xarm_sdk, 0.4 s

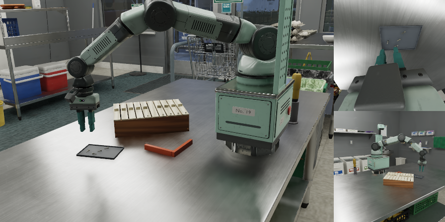R 503 338 96, -3 4 -100, -90 -44 1, 24. Camera -332 1118 513, 51 -80 -31, -85 -53 -3
arm.set_servo_cartesian([502.8, 338.0, 96.3, 179.6, 2.6, -63.7])
arm.set_gripper_position(218)

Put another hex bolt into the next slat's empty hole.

arm.set_servo_cartesian([504.1, 351.5, 44.3, 180.0, 3.8, -85.6])
